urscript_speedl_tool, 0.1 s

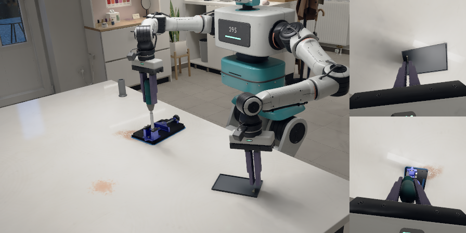R -130 513 1420, 0 100 0, -73 0 68, 35. L 213 669 1042, 8 100 -4, -89 9 44, 8. Base. Camera 703, -2 38 92, 100 6 0

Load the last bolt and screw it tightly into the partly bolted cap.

speedl(in_tool([0.006, 0.009, 0.000, 0.00, 0.00, 0.00]), a=5) # right
rq_move(205) # right
speedl(in_tool([0.014, 0.005, 0.009, 0.16, 0.01, 0.10]), a=5) # left
rq_move(237) # left
set_base([0.000, 0.000, 0.00])
